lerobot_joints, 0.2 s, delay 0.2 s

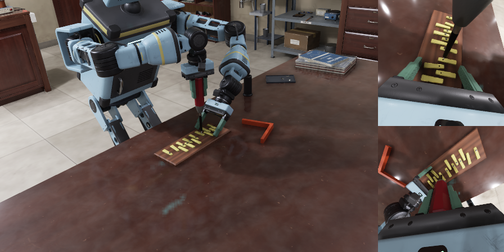R joints 124 16 -87 81 -86 95 -94, 550 -52 195, -1 0 -100, -35 -94 1, 33. L joints 112 24 -113 82 -41 27 -68, 548 -24 27, 2 -77 -64, -100 -3 0, 90. Torso joints 375. Base. Camera 1437 -889 731, -66 58 -48, 69 72 -8
{"right_j1.pos": 123.7, "right_j2.pos": 16.2, "right_j3.pos": -86.5, "right_j4.pos": 81.3, "right_j5.pos": -86.3, "right_j6.pos": 95.5, "right_j7.pos": -94.3, "right_grip.pos": 30, "left_j1.pos": 112.4, "left_j2.pos": 23.7, "left_j3.pos": -112.9, "left_j4.pos": 82.2, "left_j5.pos": -40.6, "left_j6.pos": 27.0, "left_j7.pos": -68.4, "left_grip.pos": 82, "t1.pos": 375.1, "forward.pos": 0.0, "left.pos": 0.0, "turn_left.pos": 0.0}

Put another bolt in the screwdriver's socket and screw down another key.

{"right_j1.pos": 123.5, "right_j2.pos": 16.1, "right_j3.pos": -86.6, "right_j4.pos": 81.2, "right_j5.pos": -86.4, "right_j6.pos": 95.3, "right_j7.pos": -94.3, "right_grip.pos": 0, "left_j1.pos": 112.2, "left_j2.pos": 23.4, "left_j3.pos": -113.1, "left_j4.pos": 81.9, "left_j5.pos": -40.7, "left_j6.pos": 27.1, "left_j7.pos": -68.4, "left_grip.pos": 82, "t1.pos": 375.0, "forward.pos": 0.0, "left.pos": 0.0, "turn_left.pos": 0.0}
